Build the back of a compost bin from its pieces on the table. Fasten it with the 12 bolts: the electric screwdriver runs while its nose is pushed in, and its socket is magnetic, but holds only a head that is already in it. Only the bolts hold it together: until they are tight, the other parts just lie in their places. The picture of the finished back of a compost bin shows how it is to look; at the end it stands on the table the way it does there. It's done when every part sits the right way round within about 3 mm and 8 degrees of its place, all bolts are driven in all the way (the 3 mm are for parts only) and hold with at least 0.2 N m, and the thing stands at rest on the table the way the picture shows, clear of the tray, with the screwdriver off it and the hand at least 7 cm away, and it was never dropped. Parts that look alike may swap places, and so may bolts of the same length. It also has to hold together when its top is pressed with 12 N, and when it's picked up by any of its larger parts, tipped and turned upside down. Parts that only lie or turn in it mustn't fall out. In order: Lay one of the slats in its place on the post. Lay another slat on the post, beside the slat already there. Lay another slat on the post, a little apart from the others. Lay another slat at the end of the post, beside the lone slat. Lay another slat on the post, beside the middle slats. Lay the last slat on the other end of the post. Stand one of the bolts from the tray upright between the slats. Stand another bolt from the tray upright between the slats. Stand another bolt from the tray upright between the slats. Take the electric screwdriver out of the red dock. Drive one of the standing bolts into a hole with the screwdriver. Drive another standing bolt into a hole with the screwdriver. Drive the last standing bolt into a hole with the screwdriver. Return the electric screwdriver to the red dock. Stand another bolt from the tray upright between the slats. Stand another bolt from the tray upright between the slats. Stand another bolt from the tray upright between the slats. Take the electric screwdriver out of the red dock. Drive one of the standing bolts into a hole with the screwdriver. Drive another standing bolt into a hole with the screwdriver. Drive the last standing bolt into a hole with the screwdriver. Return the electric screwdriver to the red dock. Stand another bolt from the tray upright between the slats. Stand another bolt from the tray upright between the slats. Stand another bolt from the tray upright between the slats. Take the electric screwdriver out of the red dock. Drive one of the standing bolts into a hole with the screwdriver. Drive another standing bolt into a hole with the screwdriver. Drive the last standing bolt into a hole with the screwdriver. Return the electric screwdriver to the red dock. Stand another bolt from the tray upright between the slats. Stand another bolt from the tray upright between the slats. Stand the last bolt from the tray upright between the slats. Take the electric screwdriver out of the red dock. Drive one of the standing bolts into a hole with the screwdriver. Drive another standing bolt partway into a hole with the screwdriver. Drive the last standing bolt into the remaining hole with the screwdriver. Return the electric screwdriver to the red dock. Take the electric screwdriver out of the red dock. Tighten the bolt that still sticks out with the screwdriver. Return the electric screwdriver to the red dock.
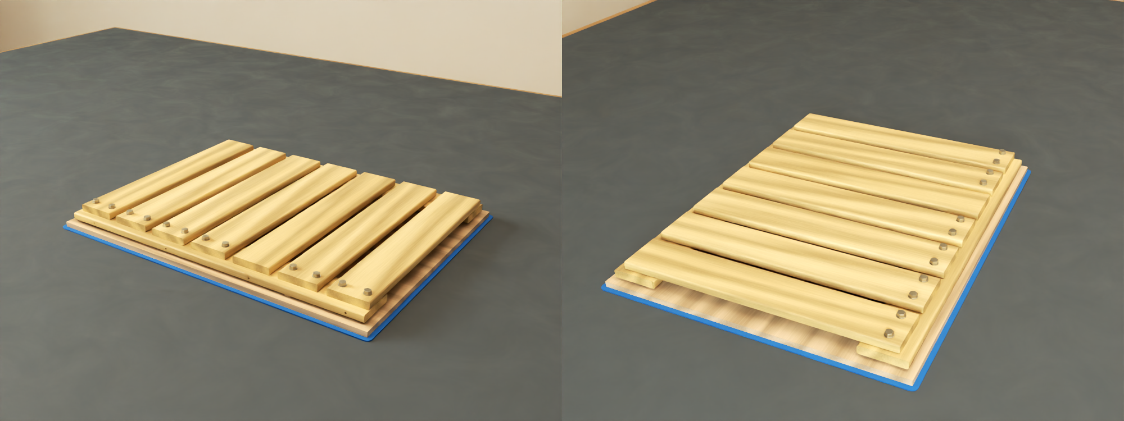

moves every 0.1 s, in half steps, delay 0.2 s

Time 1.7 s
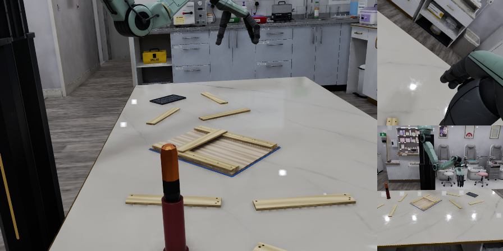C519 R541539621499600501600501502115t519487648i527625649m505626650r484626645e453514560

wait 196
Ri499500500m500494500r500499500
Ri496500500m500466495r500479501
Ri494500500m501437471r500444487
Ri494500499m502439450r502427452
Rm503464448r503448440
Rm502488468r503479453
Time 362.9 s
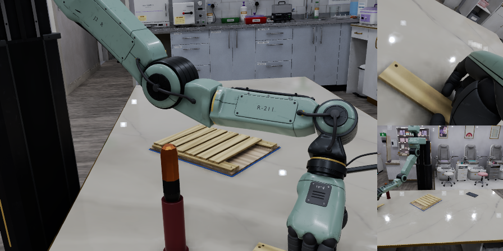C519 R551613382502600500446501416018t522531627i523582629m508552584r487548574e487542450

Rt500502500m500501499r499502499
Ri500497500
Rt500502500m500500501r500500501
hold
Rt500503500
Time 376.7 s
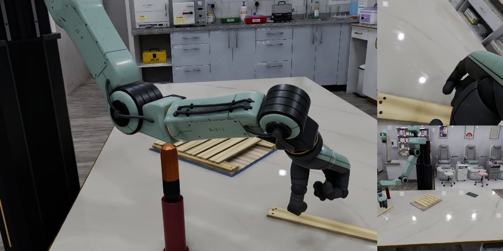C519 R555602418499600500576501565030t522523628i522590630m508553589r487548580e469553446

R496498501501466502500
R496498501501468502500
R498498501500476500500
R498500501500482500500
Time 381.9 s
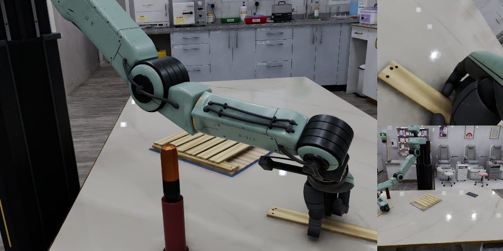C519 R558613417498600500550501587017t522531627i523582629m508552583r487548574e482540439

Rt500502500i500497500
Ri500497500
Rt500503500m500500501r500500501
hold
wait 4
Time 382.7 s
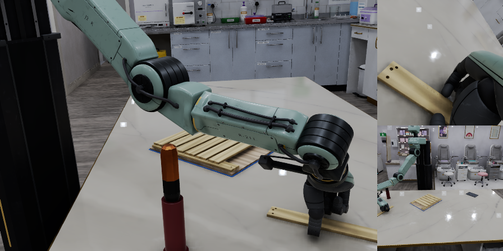C519 R558613417498600500550501587017t522531628i523582629m508553581r487549573e482540439

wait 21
Ri500496499
hold
hold
R500498500t500504499
R499488498i501495499m500500499r500501499
R498478501t501505499m500500498r500501498
R498472504500502500500t501506498i501494498m500501497r500501497
R498470514498508501500t501507498i501493498m500501497r500501497
R498468527498516504500m500501497
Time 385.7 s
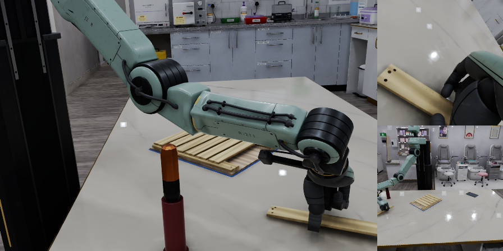C519 R558609418498600499550501586017t522531629i523581630m508553580r487550571e480542440

R495468539498524504500r499501498
R490468550496528505500m500500498
R490472556496532505500
R492474556496534505500
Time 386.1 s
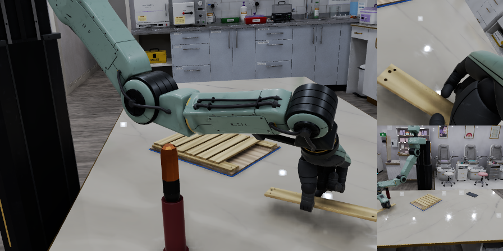C519 R557601426495600497564505577018t522531629i523581630m508554577r486552568e474551448

R492478556496534508500
R491484554496534508500
R488488554498534507500
R488492554498534507500
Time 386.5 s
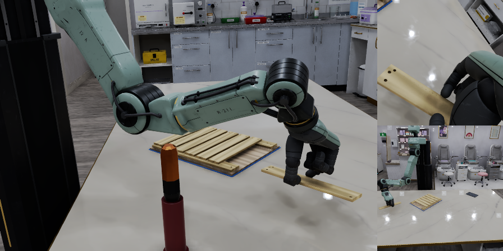C519 R555596438489599496582511557017t522531629i523581630m508554576r486552568e467559459

R490496556499534508500
R490500556499532508500
R490500553499532508500
R490500553500534507500
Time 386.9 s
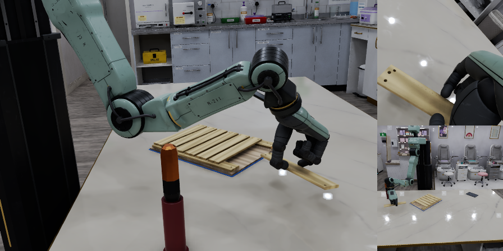C519 R552595451483598498593517533017t522531629i523581630m508554576r486552568e461564467

R491502554500534507500
R488502554500532507500
R490500553500532507500
R489500551502534509500
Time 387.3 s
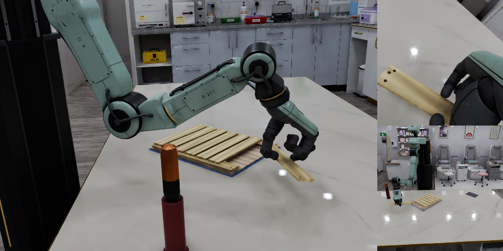C519 R550595463477597504597522508017t522531629i523581630m508554576r486552568e457566474

R489500551502534509500
R490502553502532509500t500507497
R490504556503532508500
R491506554503534508500
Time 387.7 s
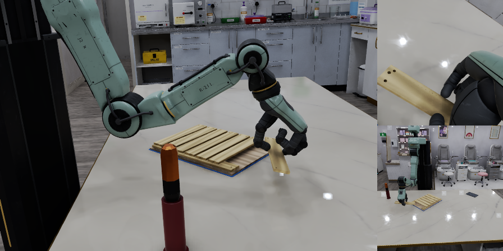C519 R547595476473596511594529483017t522531629i523581630m508554576r486552568e456567479

R490508553503534508500
R490512553505534506500
R488514554505534506500
R489518551505534506500
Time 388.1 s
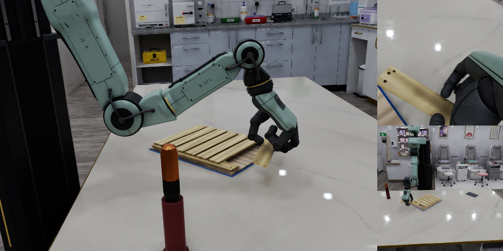C519 R546597488473594522585534460017t522531629i523581630m508554576r486552568e454568484

R489520548505532506500
R488520544504526505500
R490520533502520503500
R495522516502512503500
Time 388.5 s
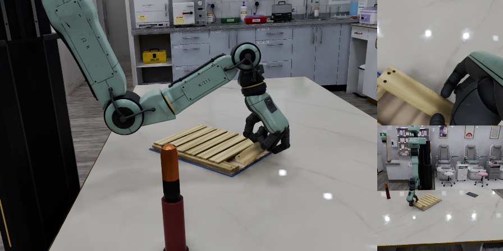C519 R544601500475592531571539442017t522531629i523581630m508554576r486552568e453568487

R498518507
R498510501
R500502500
hold
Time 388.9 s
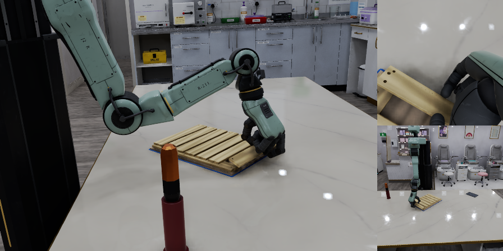C519 R543605502475591533568541438017t522531629i523581630m508554576r486552568e452569488

hold
R500500500500502500500
hold
hold
hold
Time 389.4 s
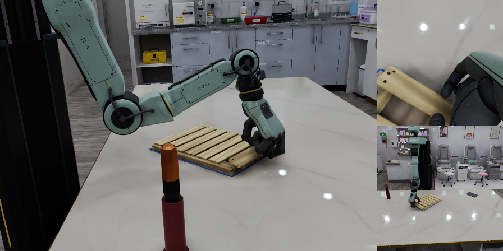C519 R543605502476591533567541438017t522531629i523581630m508554576r486552568e452569488

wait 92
Rt501507498
hold
hold
Rt501507497
hold
hold
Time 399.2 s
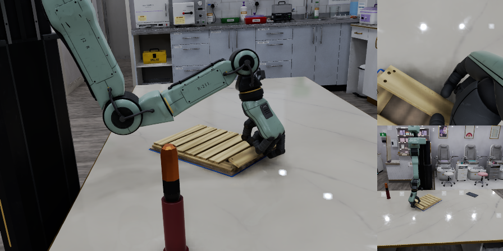C519 R543605502476591533567541438017t522531629i523581630m508554576r486552568e452569488

hold
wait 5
R499504498
R500510497502502499500
R502514496503504498500
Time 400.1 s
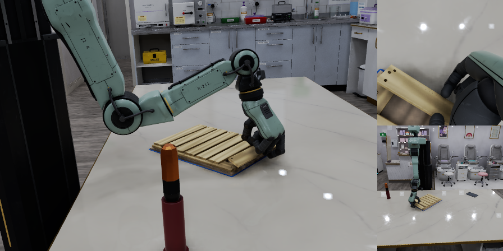C519 R543605502476591533567541438017t523531629i523581630m508554576r486552568e452569488

R500512497
R499508498
hold
hold
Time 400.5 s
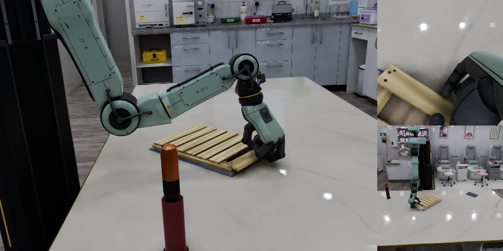C519 R543608502477591535566541437017t523531629i523581630m508554576r486552568e451569488

hold
hold
Rt500507498
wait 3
Rt500504499i500497499
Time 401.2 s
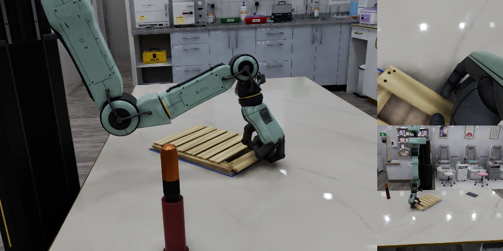C519 R543608502477591535566541437017t522531629i523581630m508554576r486552568e450569488

Rt501500500i500499500
Rt500499500i500501500
hold
Rt500498500i500502500m500500501r500500501
Rt500497500i500503500m500499503r500499503
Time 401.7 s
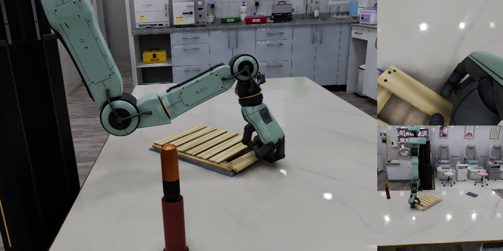C519 R543608502477591535566541437018t523531629i523582630m508554576r486552568e451569488

Rt499494500i499506500m500499508r501498507
Rt499494500i499506500m500498509r501497508
Rm500499508r501498507
Rm500500506r500499505
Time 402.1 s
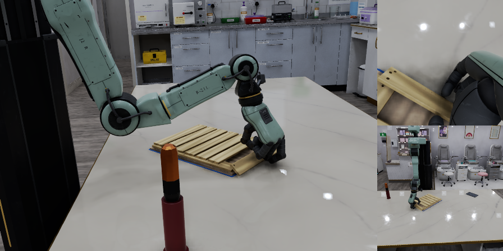C519 R543608502477591535566541437026t522525629i522587630m508552583r487549574e451569488

R500500500496498498500
R498502501486496495500
R497504502481496492500r500500501
R498506501480496490500
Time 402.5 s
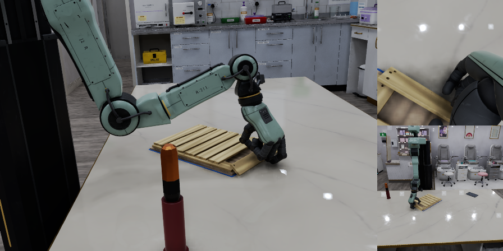C519 R543608501478593530568537437028t522523629i522589630m508552589r487548579e450569488

R498506501481496492500
R500504500486498491500
R502504499490500490500
R502504499490500490500
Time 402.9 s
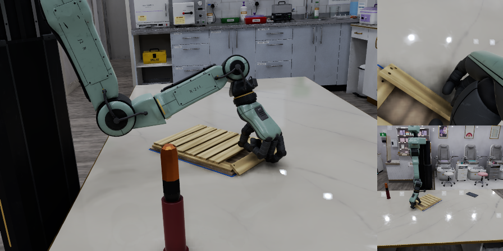C519 R543610501484597517572523434028t522523629i522589630m508552589r487548580e446570490

R503504498490500490500
R503504498493500490500
R505504496494500492500
R505504494492500493500
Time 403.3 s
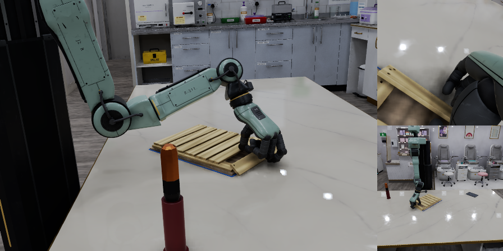C519 R544611500492599510573513433028t522523629i522589630m508552589r487548580e443571490

R505502494494500495500t500500499
R507498492496500495500
R510494493496500495500
R510490493496500495500
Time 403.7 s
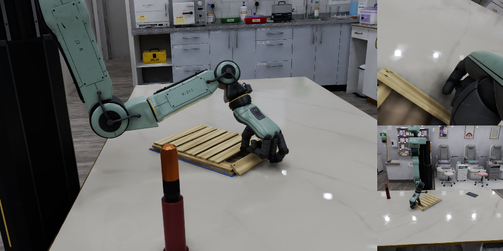C519 R546611499496600506573507432028t522523628i522589630m508552589r487548580e442571490

R508490494
R502496496
hold
hold
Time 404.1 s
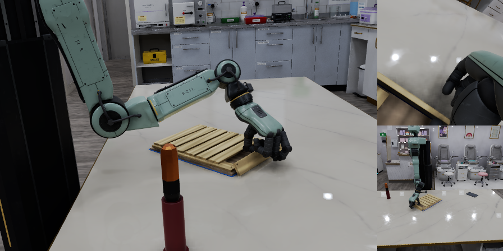C519 R547609497498600504574505432028t522523628i522589630m508552589r487548580e442571490

Rt500503500i500496500
Rt501504500i501495500
Rt501505500i501495500
Rt500504500i500495500
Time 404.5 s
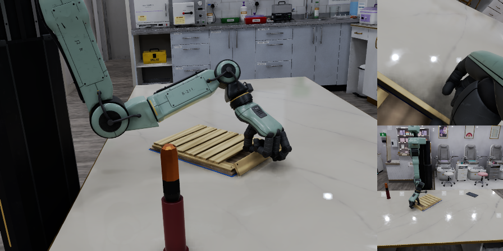C519 R547609497498600504574505432025t522525628i522586630m508552589r487548580e442571490

Rt500503500i500495500
Rt500502500i501495500
Rt500503500i501495500
Rt500503500i501495500
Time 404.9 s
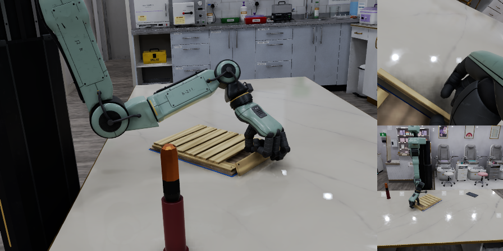C519 R547609497498600504574505432017t522530628i523580630m508552589r487548580e442571490

Rt500503500i500495500
Rt500503500i500495500
Rt500504500i500495500
Rt500504500i501495500
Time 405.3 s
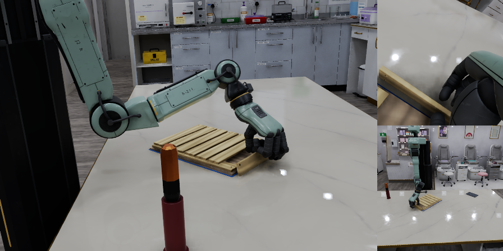C519 R547609497498600504574505432010t523533628i524574630m508552589r487548580e442571490

Rt500504500i501496500m499500501
Rt499504500
Rt500504500
Rt500504500
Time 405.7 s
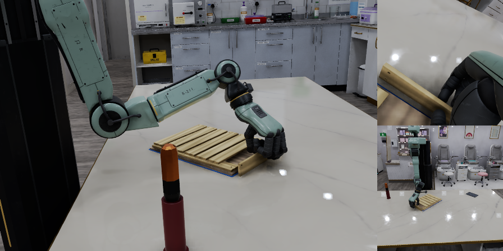C519 R547609497498600504574505432003t522538629i525569631m508552589r487548580e442571490

Rt500500499i500498499m500500499
Rt500502498i500496498m500500497r500500498
Rt501505497i501494497m501500496r500500496
Rt501506497i501495497m501500496
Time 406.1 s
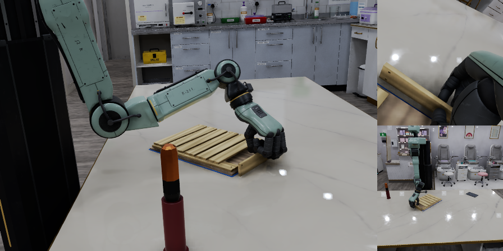C519 R547609497498600504574505432001t522539628i525567630m507552589r487548579e442571490

Rt501507498i501495498m500500496r500500496
Rm500500496r500500497
R503498498502500503500i500495499m500500496r500500497
R510500493509500508500i501494498m500500496r500501497
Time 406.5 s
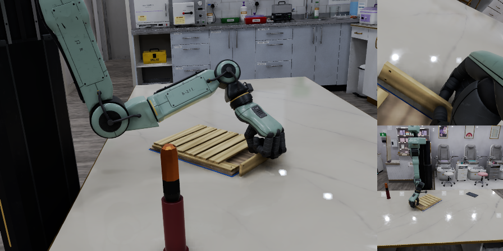C519 R547609497498600504573505432000t523543627i525564629m508552583r487548574e442571490

R514500489512500513500m500500496r500501497
R513500488515500516500t501505499i501495498m500500496r500501497
R513502488515500516500t500503499i500497499m500501497r500501497
R512502489514500515500i500498499
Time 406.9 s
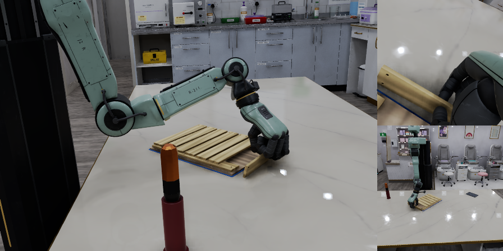C519 R549609496488598513572517433000t522542628i526563630m508553578r487550571e448570489

R510502490514500515500t500502499i500499499m500501501r500501500
R512502489512500516500t500502500m500500503r500500502
R508500491508500511500t500501500i500499500m500500502r500500501
R504500495t501500500i500499500m500500499r500500499
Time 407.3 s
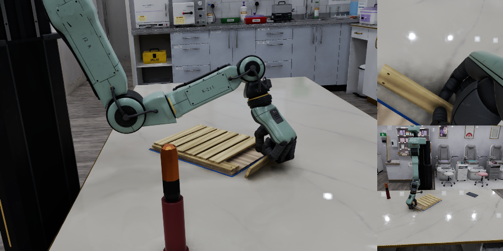C519 R551609494477595523569533436000t522542628i525564630m508554578r487551569e457567488

Rt500499500i500499500
Ri500501500
Rt500499500
Rt500498500i500502500
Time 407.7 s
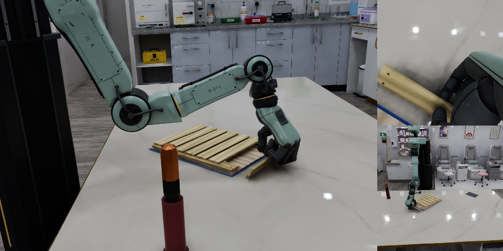C519 R551609493475594524569535436000t522540628i525564631m508554577r487550569e458566487

Rt500495500i499505500r500500501
Rt500492501i498511499m500499506r500498505
Rt500490502i498514500m500500507r500499506
Rt500489502i498514500m500500507r500499507
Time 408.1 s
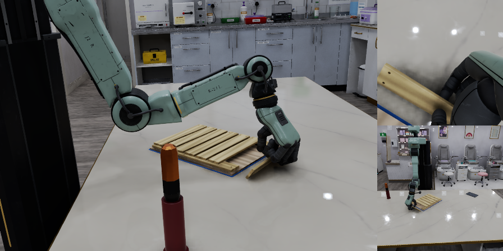C519 R551609493475594524569535436007t522536629i524570631m508553578r487550570e458567487

Rt499489501i498512500m500500507r500499506
Rt499491504i499510500
Rt499495502m500500504r500500503
Rt500499500
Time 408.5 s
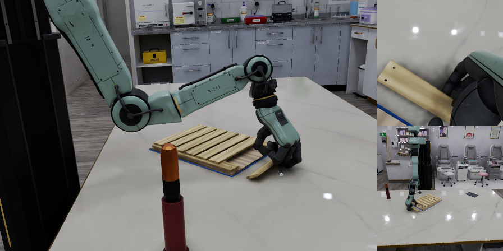C519 R551609493475594524569535436028t521523631i522587631m508553588r487548578e458567487

R501494502t501501497
R501484502t501502497
R505478504495500494500
R508484507486500485500t500500499
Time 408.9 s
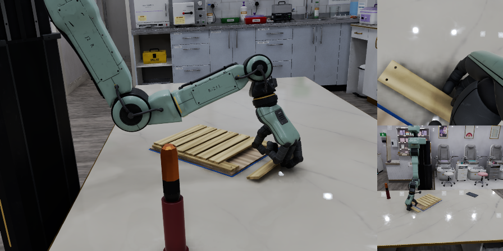C519 R551608493475594524569535436030t522522630i522590631m508553589r487549580e458566488

R509490508481500479500t500500499
R513492510480500477500
R513494510479500479500
R510494510481500479500
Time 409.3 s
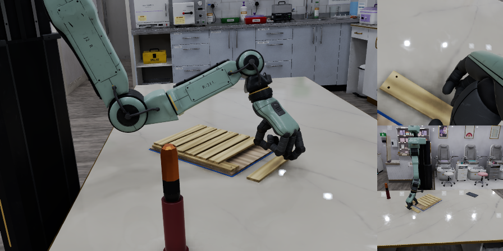C519 R554605495489599512572516433030t522523629i522590631m508553589r487549580e454568490

R506496508487500482500
R502498503
hold
hold
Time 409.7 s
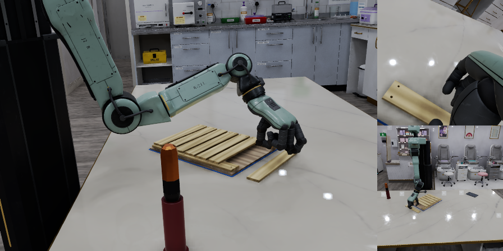C519 R556604496501600502573501432030t522523629i522590631m508553589r487549580e450569491

hold
hold
hold
hold
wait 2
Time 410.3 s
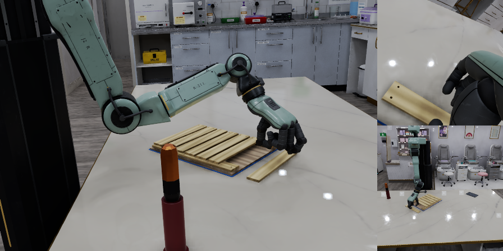C519 R557604496501600502573501432030t522523629i522590631m508553589r487549580e450569491

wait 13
Ri500499500
R494510492500496500500t500501500
R484524482498492501500t500504500i500496499m500500498r500500498
R483532481500494500500t500506499i501494498m500499496r500500496
R489532486500496500500t501500500i500499500m500499500r500500499
R494528495t500498500i500502501m500500502r500500502
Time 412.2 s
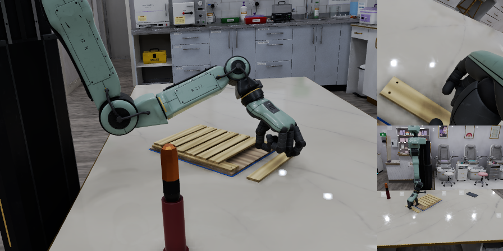C519 R554608493500600501576501435026t522525629i522588630m508553588r487549579e446570489

R499520498
R500510500
hold
hold
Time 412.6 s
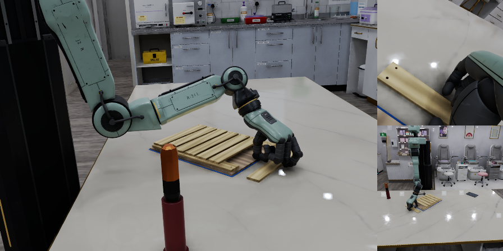C519 R553613492500600501577501436026t522524629i522587630m508553589r487549579e444571489

Ri499502501
hold
Ri499503501
Rt500501500i500501501
Ri500500501
R500502500t500503500i500497500m500500499r500500499
R500500500t500505499i500495499m500499496r500500496
Rt501507499i501493499
